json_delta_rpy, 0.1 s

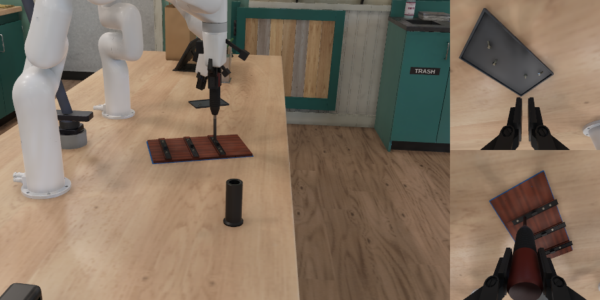R 464 49 223, 1 0 -100, -13 -99 0, 34. L 360 508 95, -23 12 -97, -32 -95 -4, 8. Camera 629 -1479 593, -8 93 -37, 100 9 2

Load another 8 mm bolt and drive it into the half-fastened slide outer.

{"right": {"position": {"x": 0.1, "y": -1.1, "z": -0.5}, "grip": 0.00}, "left": {"grip": 0.10}}
